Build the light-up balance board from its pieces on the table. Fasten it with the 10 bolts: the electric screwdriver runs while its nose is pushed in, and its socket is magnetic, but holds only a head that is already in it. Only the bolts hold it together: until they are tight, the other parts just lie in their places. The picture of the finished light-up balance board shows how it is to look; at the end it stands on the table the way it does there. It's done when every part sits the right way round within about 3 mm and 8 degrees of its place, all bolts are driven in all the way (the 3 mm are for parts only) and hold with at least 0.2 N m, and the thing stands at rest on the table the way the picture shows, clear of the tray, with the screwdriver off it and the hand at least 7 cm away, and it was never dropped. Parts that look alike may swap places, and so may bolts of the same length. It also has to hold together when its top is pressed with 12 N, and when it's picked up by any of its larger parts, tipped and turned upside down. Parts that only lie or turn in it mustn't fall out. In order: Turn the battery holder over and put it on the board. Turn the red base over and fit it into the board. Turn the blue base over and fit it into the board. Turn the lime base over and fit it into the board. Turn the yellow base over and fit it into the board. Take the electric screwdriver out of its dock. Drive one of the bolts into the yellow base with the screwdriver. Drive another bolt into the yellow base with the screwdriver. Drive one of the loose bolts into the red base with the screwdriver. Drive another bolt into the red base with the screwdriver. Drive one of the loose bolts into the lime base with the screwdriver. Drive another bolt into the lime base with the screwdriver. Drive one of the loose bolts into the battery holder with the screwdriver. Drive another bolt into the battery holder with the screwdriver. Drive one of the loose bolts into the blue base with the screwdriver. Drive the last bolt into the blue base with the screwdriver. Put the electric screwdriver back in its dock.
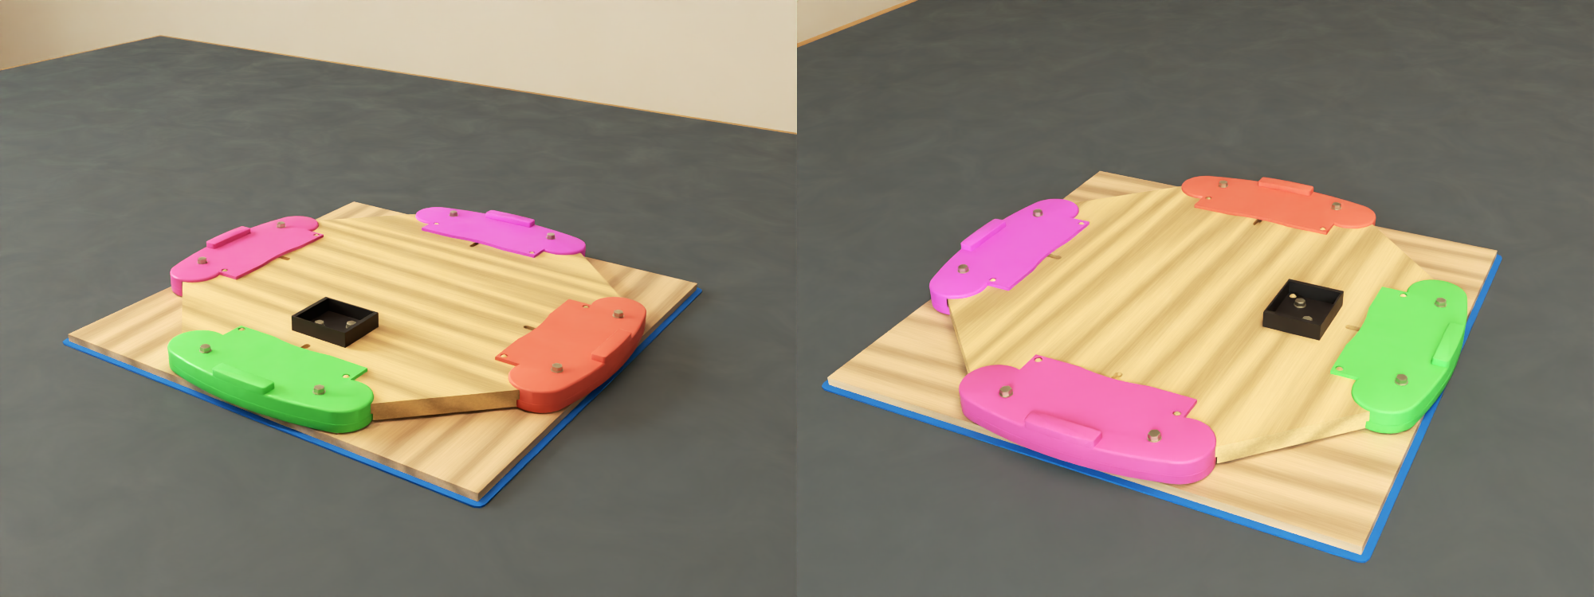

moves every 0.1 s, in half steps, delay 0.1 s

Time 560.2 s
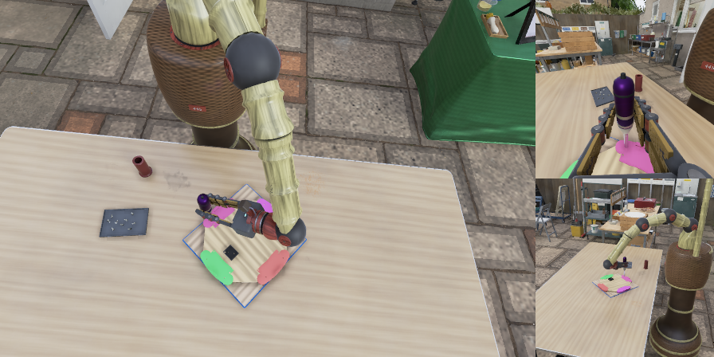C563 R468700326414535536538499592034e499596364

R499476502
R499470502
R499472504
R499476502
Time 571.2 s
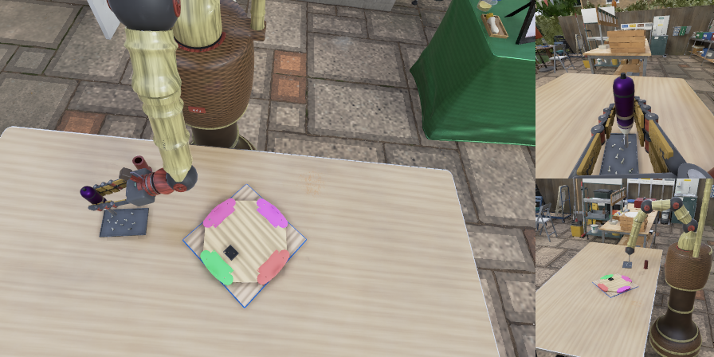C563 R387696328408536486485499599034e451572370

R478510501499494502500
R492506502
R499502502
hold
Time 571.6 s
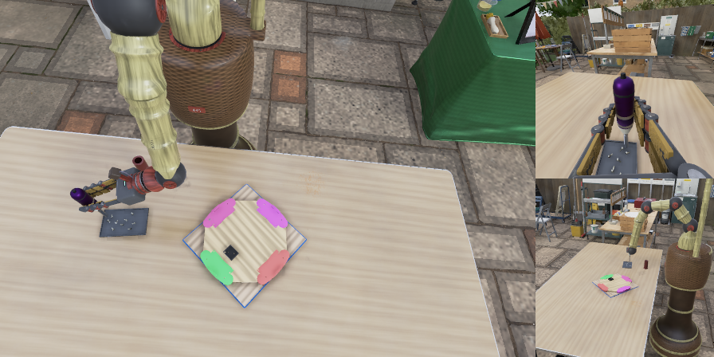C563 R383699328408535483482500598034e449574369

hold
hold
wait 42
R503500503
R505502505
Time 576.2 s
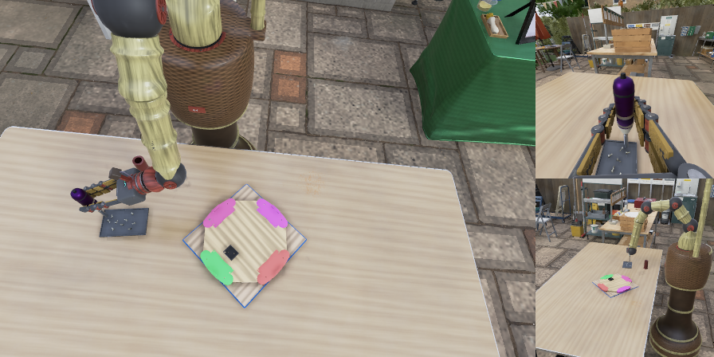C563 R383700328408536483482500598034e449575369

R509506504
R511506503
R509506504
R504504501
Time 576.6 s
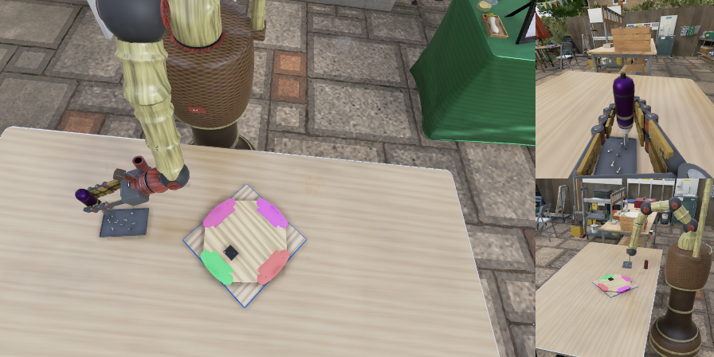C563 R385702328408535483482500598034e450577369

R500502502
R500502502
hold
R500500502
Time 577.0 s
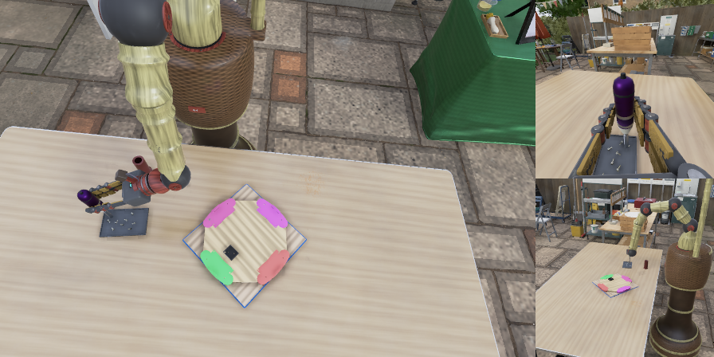C563 R385703328408535483482500598034e450577368

R499500502500506498500
R499498504500514498500
R497498505500524500500
R498498507500530500500
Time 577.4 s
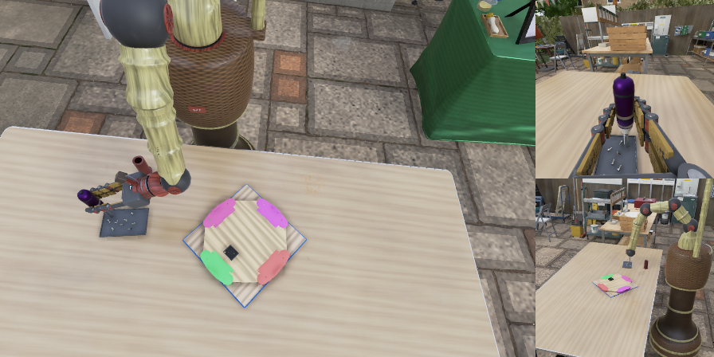C563 R385703329407536492491500600034e451579367

R498498507500532500500
R496498509500532500500
R496498509500528500500
R496498509500522498500
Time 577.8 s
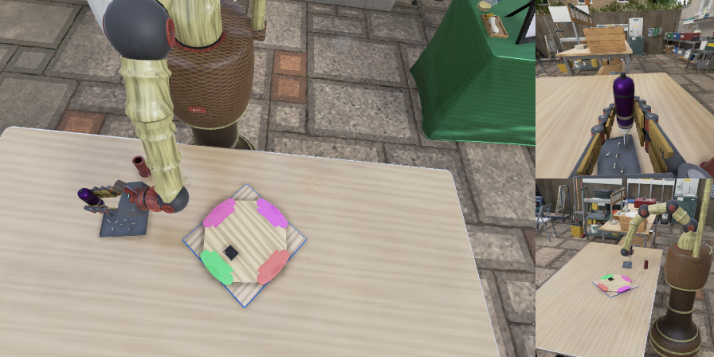C563 R385703330407535511512499599034e451582364

R498498507500512500500
R499496504500504500500
R499494504
R499490502
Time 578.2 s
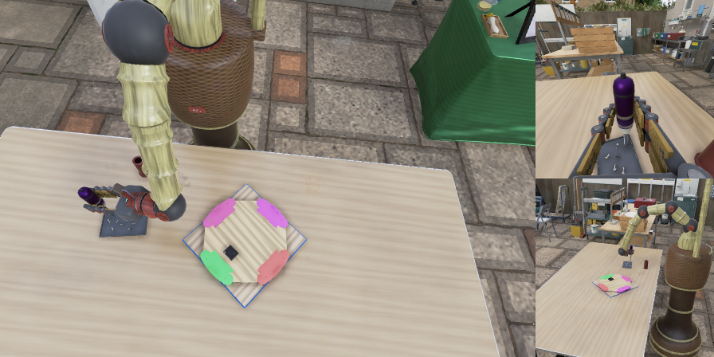C563 R385703330408536519520500598034e451583362

R499486502
R498484500
R498486500500500500500
R498488499502500500500
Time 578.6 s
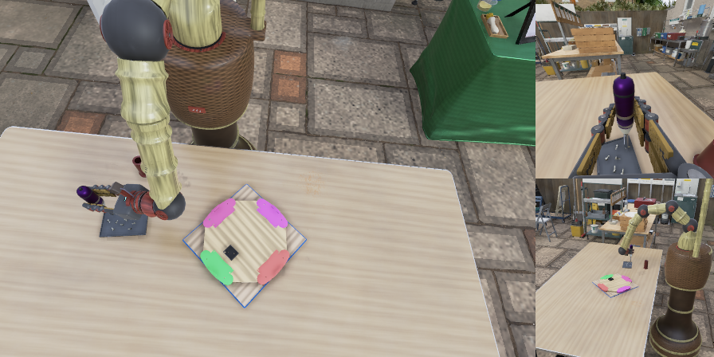C563 R385701330409536518520499598034e450582363

R496490493506496499500
R494492485511492495500
R492494477517486494500
R491496471522484490500
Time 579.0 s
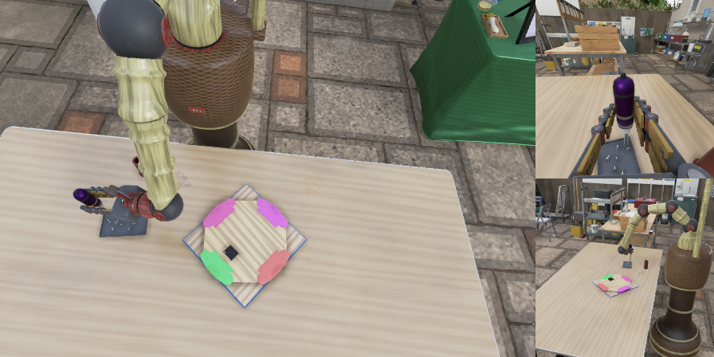C563 R384700327409538516514491599034e450580363

R490498467526482489500
R491500463526480487500
R493504465526480487500
R495506464526480489500
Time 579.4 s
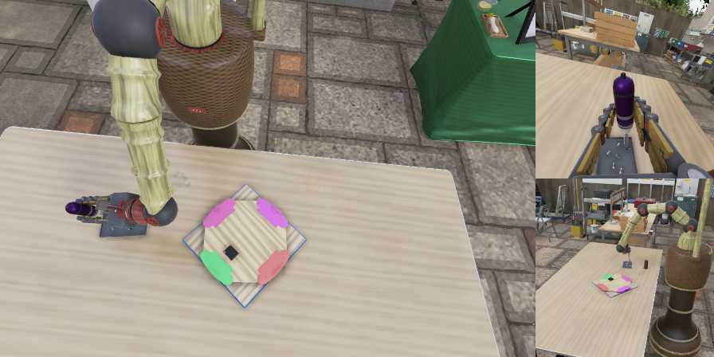C563 R382702319410543512499471596034e448580362

R498508466528478489500
R498510466528478487500
R498510467528480487500
R501512469528480489500
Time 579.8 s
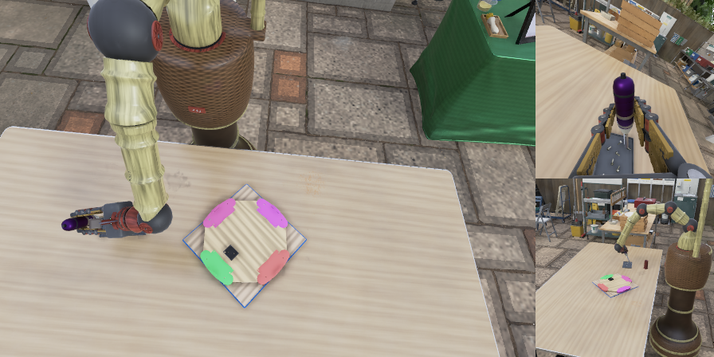C563 R381704312413548509484455588034e447580360

R502512468526480489500
R502514467526480487500
R503518470526480487500
R505520472528480487500
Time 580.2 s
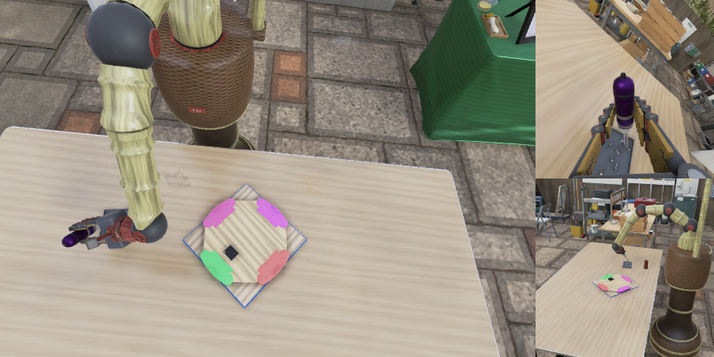C563 R382708305416554507468440573034e446582359

R508520473528480489500
R508520473526480489500
R511524477526478487500
R511524479528478487500
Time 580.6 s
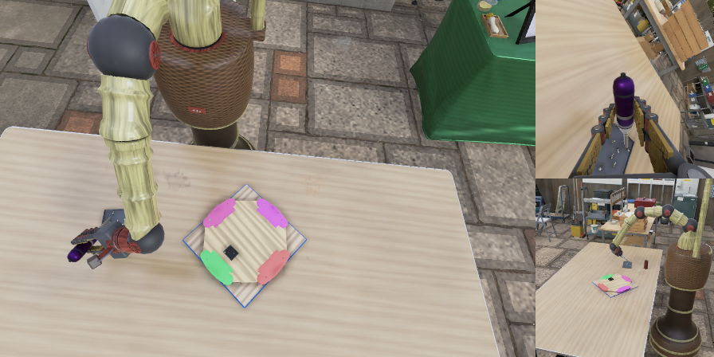C563 R383714299420560507453430554034e445586356

R512522481528480487500
R512524483526482489500
R513520484522484490500
R512518489518486491500
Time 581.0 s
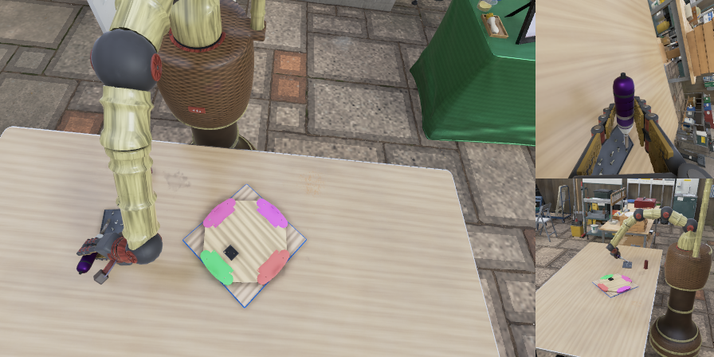C563 R386720294425565509440426532034e445591354

R509510494511490493500
R504506499505494497500
R502500500
R500498502502498500500
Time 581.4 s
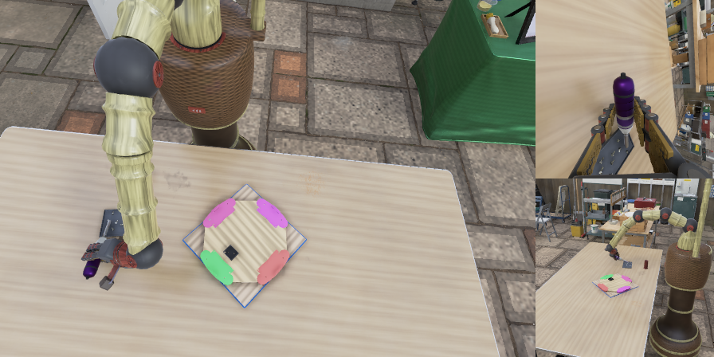C563 R387723292427567509436427522034e445594353

hold
hold
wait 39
R499496511
R499498521
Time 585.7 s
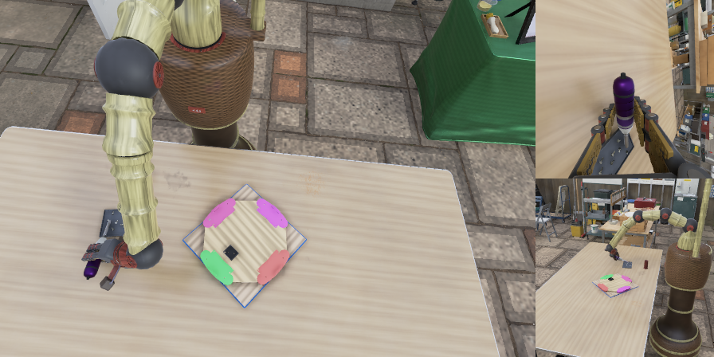C563 R387723292427567509435427522034e445595353

R500500525
R499500519
R499500515500502500500
R499502513
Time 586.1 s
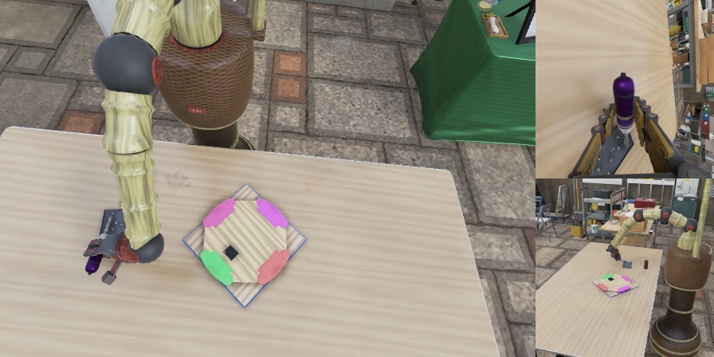C563 R387724296427567509435427522034e444593354

R500500510
R500498508
R501496512
R499496515
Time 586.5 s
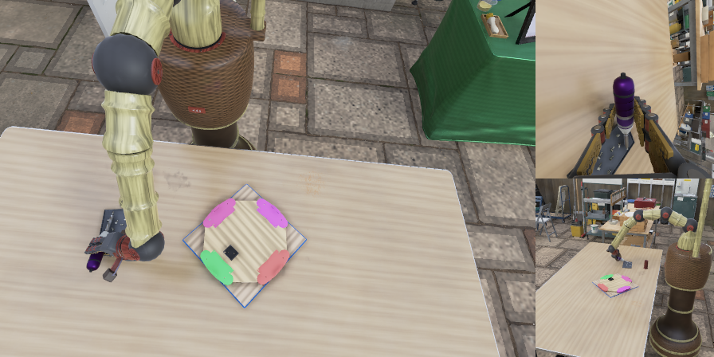C563 R387725298427567509435427522034e444593354

R499496515
hold
R500496506
hold
